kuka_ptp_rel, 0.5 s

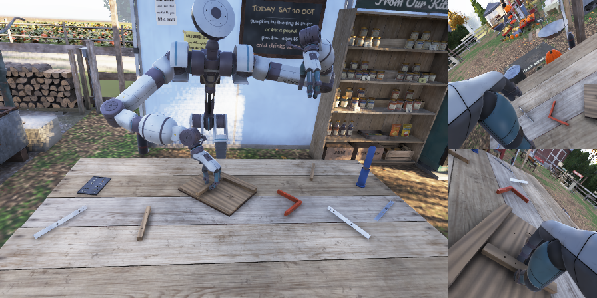R joints 74 42 -78 111 45 -53 23, 622 -12 42, 0 0 -100, 66 75 -1, 13, tips 22 39 153, 30 72 155, 5 73 155. L joints 68 76 -13 126 77 -95 38, 560 410 500, 0 0 -100, -100 0 0, 119, tips 21 14 152, 30 -130 154, 6 -130 154. Torso joints 487. Base. Camera 1712 -74 750, -90 10 -43, 8 100 5

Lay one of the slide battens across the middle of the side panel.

R: PTP_REL {A1 -0.54, A2 0.10, A3 0.00, A4 -0.17, A5 -0.49, A6 0.73, A7 -0.03}
R: GRIP(0.5)
